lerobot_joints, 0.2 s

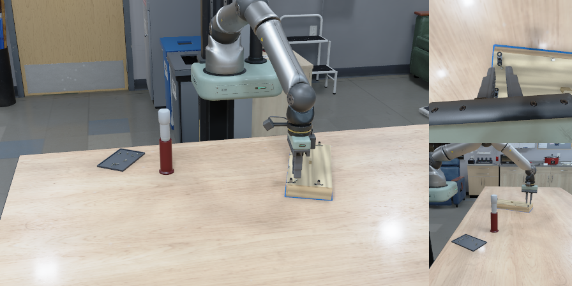R joints 0 63 12 67 -13 51 114, 690 75 75, -1 0 -100, -99 17 1, 16. Torso joints 568. Base. Camera 2040 -420 771, -90 17 -39, 19 98 0
{"j1.pos": 0.0, "j2.pos": 63.3, "j3.pos": 12.1, "j4.pos": 67.1, "j5.pos": -13.5, "j6.pos": 51.4, "j7.pos": 113.8, "grip.pos": 15, "t1.pos": 568.3, "forward.pos": 0.0, "left.pos": 0.0, "turn_left.pos": 0.0}

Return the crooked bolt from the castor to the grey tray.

{"j1.pos": 1.1, "j2.pos": 63.9, "j3.pos": 14.5, "j4.pos": 67.2, "j5.pos": -16.5, "j6.pos": 51.3, "j7.pos": 109.2, "grip.pos": 15, "t1.pos": 570.6, "forward.pos": 0.0, "left.pos": 0.0, "turn_left.pos": 0.0}
